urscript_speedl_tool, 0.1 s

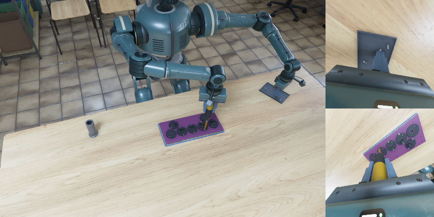R 218 844 702, 1 100 1, -99 1 12, 30. L 671 1013 958, 1 100 0, -75 0 -67, 0. Base. Camera 1031, 1 77 64, 100 -1 0

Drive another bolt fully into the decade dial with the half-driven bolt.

speedl(in_tool([0.000, 0.000, 0.000, 0.00, 0.00, 0.00]), a=5) # right
rq_move(255) # right
speedl(in_tool([0.000, 0.000, 0.000, 0.00, 0.00, 0.00]), a=5) # left
rq_move(255) # left
set_base([0.000, 0.000, 0.00])
